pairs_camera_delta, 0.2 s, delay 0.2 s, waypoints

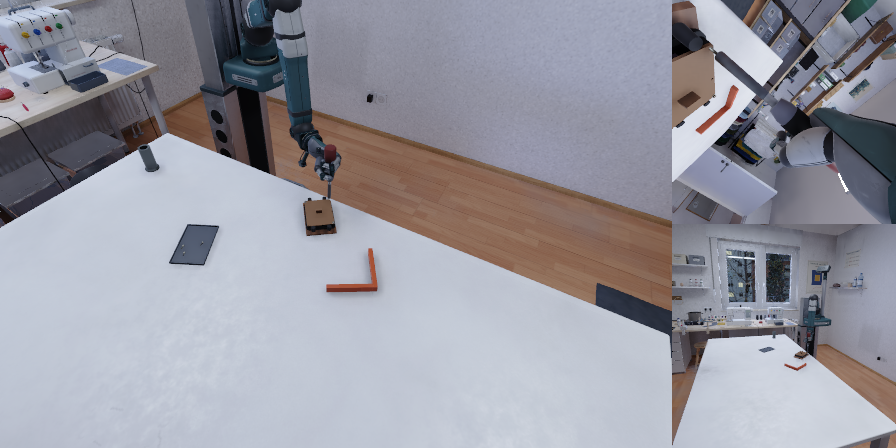R -39 -134 996, -20 69 -69, 98 11 -18, 0, tips 35 65 102, 20 40 65, 6 40 64. Base. Camera 780, 2 -70 -71

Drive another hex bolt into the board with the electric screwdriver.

position x=-1 y=+1 z=+0 rotation rx=+0.5 ry=+0.2 rz=-0.1 thumb thumb_x=+0 thumb_y=+1 thumb_z=+0 index index_x=+1 index_y=+9 index_z=-7 middle middle_x=+0 middle_y=+4 middle_z=-3 | base forward=+1 left=+0 turn_left=+0.0
